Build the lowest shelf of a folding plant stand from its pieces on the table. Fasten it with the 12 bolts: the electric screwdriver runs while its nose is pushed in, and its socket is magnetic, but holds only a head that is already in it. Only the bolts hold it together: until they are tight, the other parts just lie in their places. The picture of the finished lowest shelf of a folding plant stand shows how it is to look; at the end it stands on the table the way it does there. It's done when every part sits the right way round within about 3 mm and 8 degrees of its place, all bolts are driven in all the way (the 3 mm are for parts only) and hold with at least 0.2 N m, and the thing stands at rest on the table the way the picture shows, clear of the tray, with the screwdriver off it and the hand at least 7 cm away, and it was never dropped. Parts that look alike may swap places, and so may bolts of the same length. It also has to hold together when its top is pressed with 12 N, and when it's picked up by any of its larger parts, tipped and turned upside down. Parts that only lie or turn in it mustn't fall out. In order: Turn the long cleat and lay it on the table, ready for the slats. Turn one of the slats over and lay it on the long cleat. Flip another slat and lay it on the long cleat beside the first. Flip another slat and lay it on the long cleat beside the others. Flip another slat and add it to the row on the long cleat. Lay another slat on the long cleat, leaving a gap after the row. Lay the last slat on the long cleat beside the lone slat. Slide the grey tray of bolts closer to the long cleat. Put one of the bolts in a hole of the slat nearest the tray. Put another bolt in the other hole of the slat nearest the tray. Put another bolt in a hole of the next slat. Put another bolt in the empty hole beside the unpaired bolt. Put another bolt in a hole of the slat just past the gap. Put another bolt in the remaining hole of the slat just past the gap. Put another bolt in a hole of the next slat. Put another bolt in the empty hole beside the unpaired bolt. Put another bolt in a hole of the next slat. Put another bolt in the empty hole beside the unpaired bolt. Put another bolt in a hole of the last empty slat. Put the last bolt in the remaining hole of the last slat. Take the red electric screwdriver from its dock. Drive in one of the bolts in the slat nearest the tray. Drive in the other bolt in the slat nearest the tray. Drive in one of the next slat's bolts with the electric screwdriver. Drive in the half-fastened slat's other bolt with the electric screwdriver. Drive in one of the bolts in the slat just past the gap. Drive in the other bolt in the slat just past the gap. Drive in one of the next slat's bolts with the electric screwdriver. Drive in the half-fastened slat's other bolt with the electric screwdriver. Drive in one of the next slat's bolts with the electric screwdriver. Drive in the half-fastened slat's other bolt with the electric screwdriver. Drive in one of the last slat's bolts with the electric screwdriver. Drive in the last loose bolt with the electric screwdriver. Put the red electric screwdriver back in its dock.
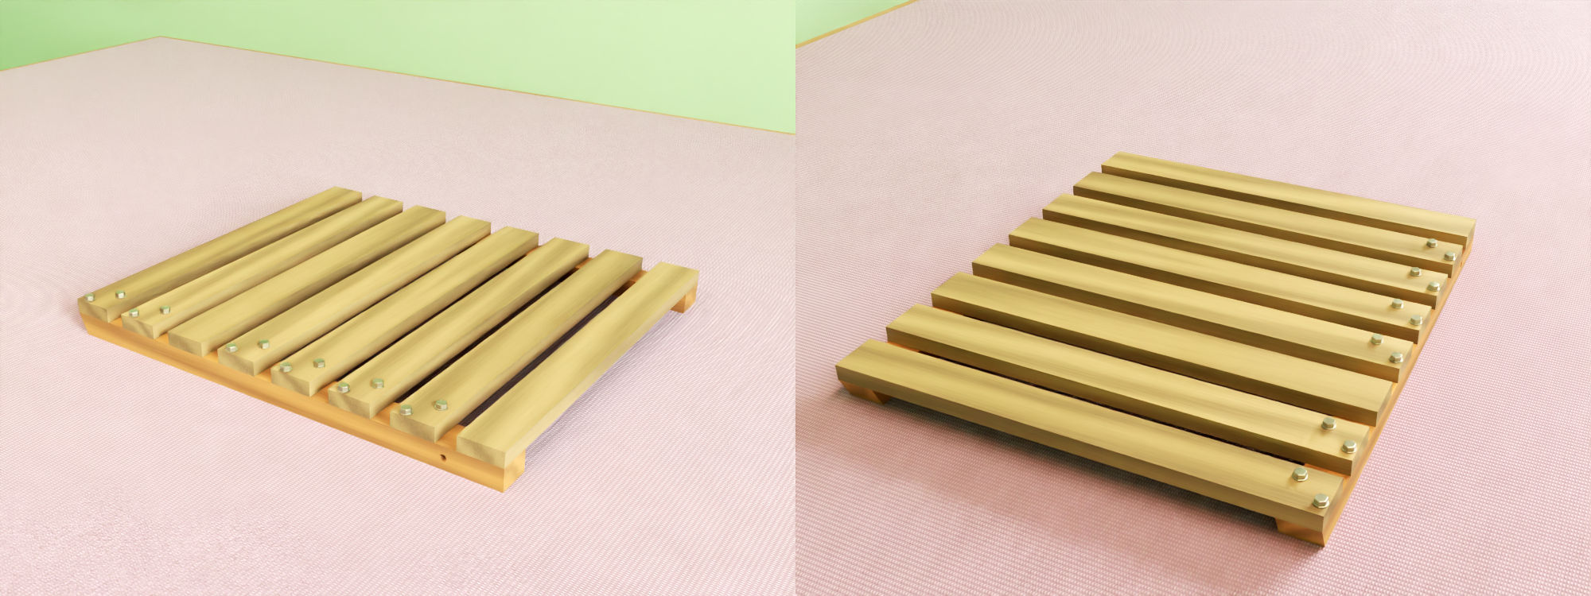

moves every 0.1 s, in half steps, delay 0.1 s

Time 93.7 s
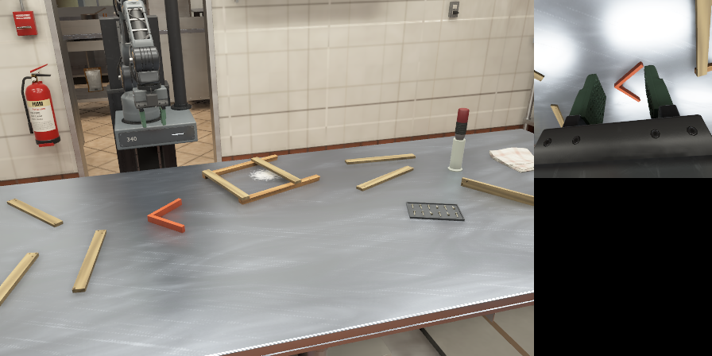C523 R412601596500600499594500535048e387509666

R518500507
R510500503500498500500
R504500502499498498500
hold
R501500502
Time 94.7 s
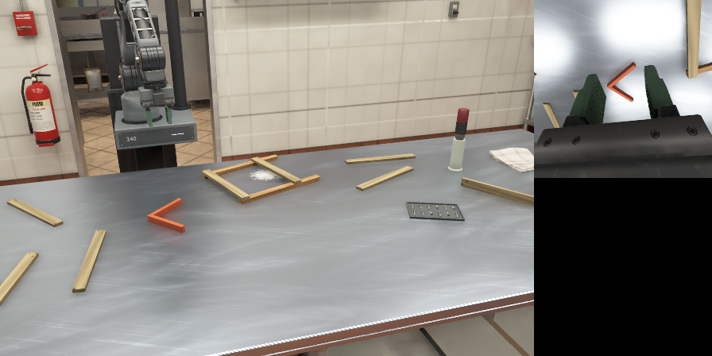C523 R416601598500600499593500538048e388509667

B503500499
R496500498 B512500495
R492500496500502500500 B522500492
R492502493 B525500494
R500500500 B518500500
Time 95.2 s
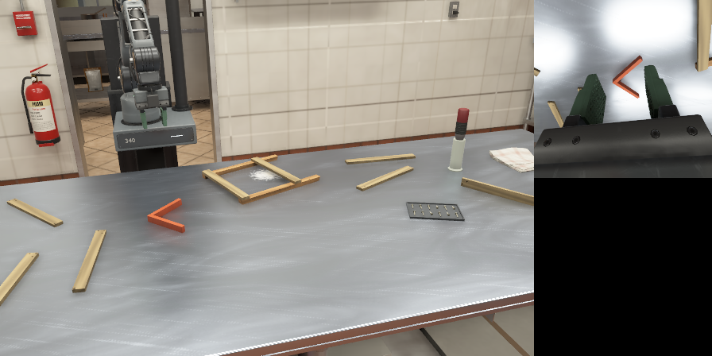C523 R413601590500600499594500534048e387509662

R509500506500498500500
R510498507
R504498502
R496500498
R493500498
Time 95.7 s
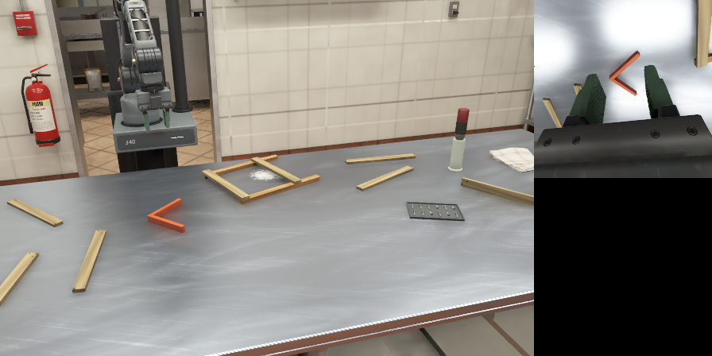C523 R416601588500600499593500536048e389509657

hold
hold
R503500500
hold
hold
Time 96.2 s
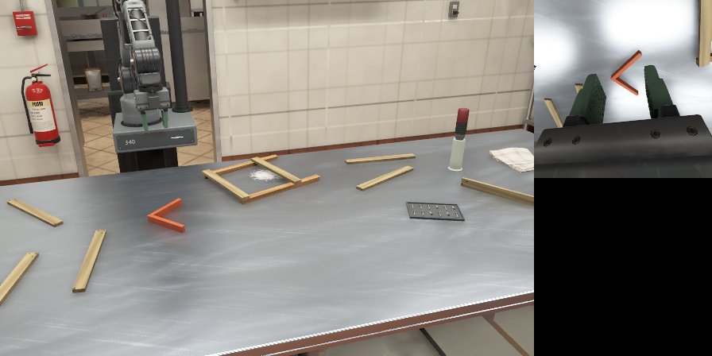C523 R415601588500600499594500535048e389509657

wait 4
R495504494
R492510483499502498505
R486522468497504500500
R479532456497504500504
R472542441496506498500
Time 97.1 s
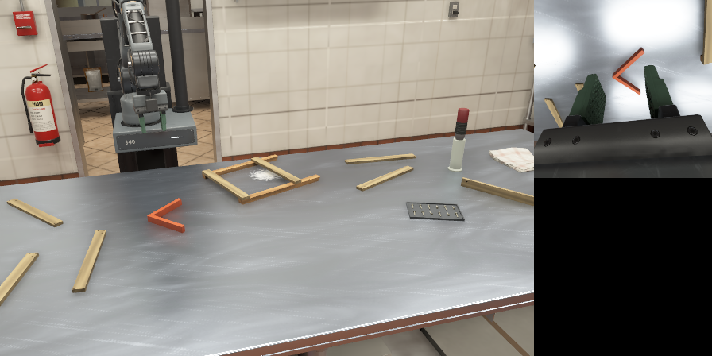C523 R413603584501600498594500534052e389510654

R467548427493508498500
R464552420492508499500
R461554416492506499504
R462554418493506498500
R464552420493508498506
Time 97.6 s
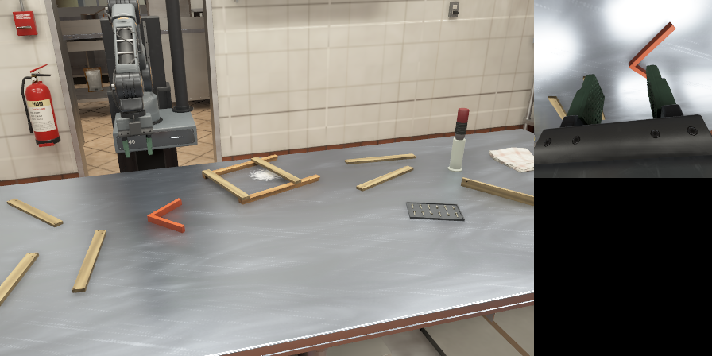C523 R404616565502600493596500528052e388520638

R464552420492508499500
R464554420492508499506
R462554421492508499500
R462552424492508499500
R463552422492508499500
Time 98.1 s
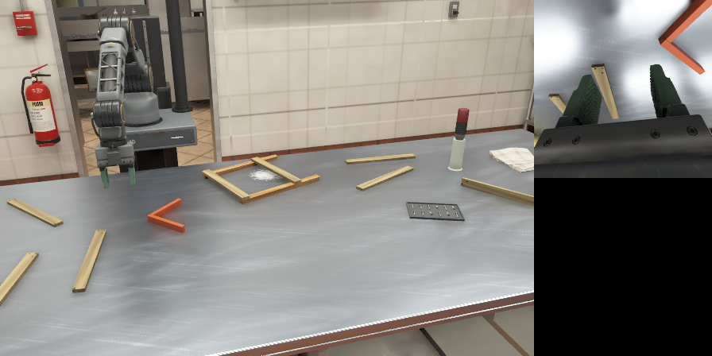C523 R395631544503599487598500521059e385536622

R465552421492508499500
R470548425492506499500
R472542434493506500500
R479532450494504499500
R487522467
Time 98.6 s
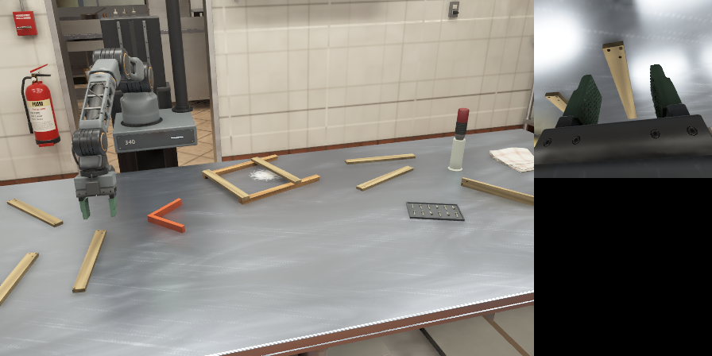C523 R386644524503598481599500515059e381559610

R494510482497502500500
hold
hold
hold
hold
hold
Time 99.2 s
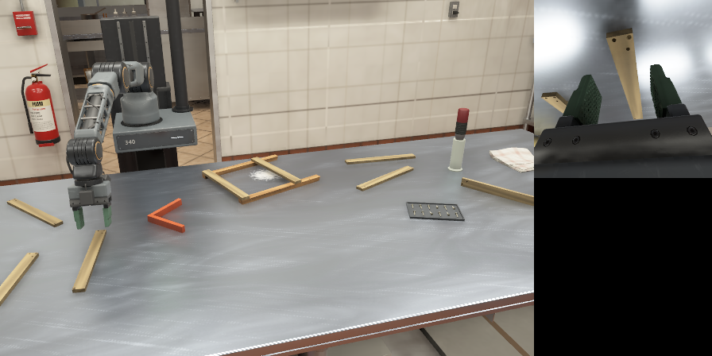C523 R384647519503598479599500513059e380566608

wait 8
R500502500500500500491
R502510499
R505520496500500500483
R508528497
R506530495
R503528498
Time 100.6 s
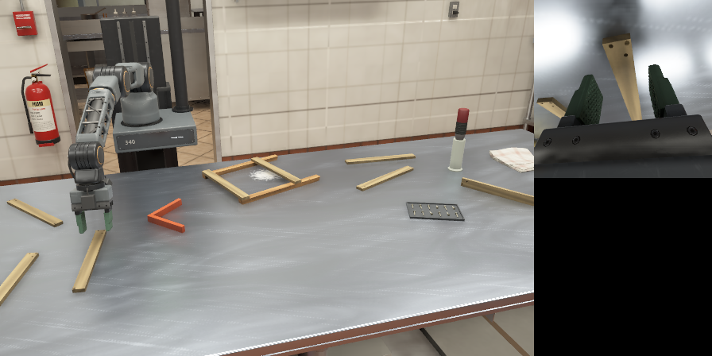C523 R385650519503598479599500513052e381570608

R502524499
R500514500
hold
hold
R500500500500500500460
